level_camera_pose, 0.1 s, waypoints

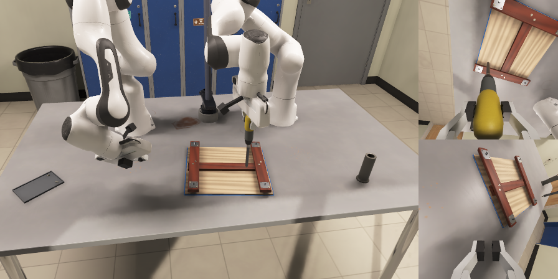R -222 689 922, 67 65 36, 74 -56 -38, 10. L 142 530 915, 3 100 2, -33 -1 94, 34. Camera 1576, 1 55 84, 100 -2 0
R444672480567565536574444462010 L535633479503600502467499594034

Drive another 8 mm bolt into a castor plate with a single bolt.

R420677481551581528581443518010 L550641476503600501467500594000
